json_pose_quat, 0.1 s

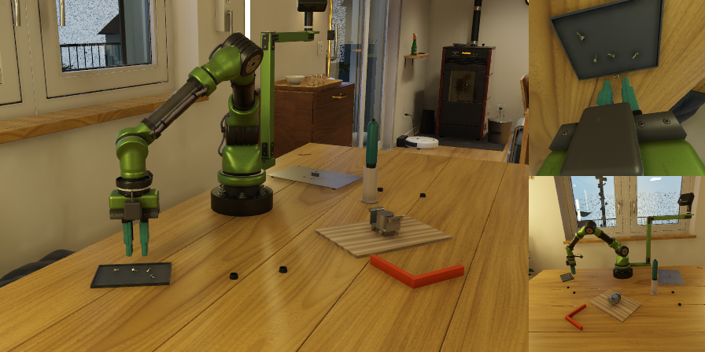R -10 -435 793, 0 0 -100, -84 -54 0, 20. Camera 716 -1305 1244, -43 87 -26, 90 45 1
{"arm": {"position": [-0.010, -0.435, 0.793], "rotation": [0.002, 0.878, -0.478, -0.001], "gripper": 0.020}}

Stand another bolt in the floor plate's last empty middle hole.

{"arm": {"position": [-0.011, -0.436, 0.783], "rotation": [-0.002, 0.878, -0.478, 0.002]}}
